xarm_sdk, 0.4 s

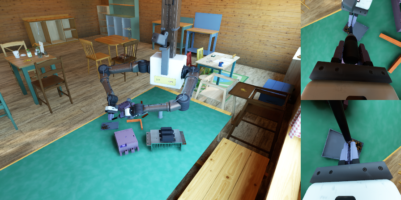R 516 -341 80, 65 19 -74, 72 -47 51, 4. L 541 -191 176, -9 -81 -58, -74 44 -50, 37. Base. Camera 1535 409 1024, -80 -30 -53, -36 93 0
right.set_servo_cartesian([516.2, -340.7, 80.3, 145.4, -26.1, 73.8])
right.set_gripper_position(36)
left.set_servo_cartesian([541.5, -191.4, 176.1, -139.2, -40.1, -149.8])
left.set_gripper_position(331)
base.move(0.0, 0.0, 0.0)

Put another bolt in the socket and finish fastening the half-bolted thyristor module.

right.set_servo_cartesian([517.4, -334.6, 85.2, 145.3, -26.5, 74.2])
right.set_gripper_position(35)
left.set_servo_cartesian([540.7, -193.8, 175.2, -138.8, -40.2, -150.0])
left.set_gripper_position(4)
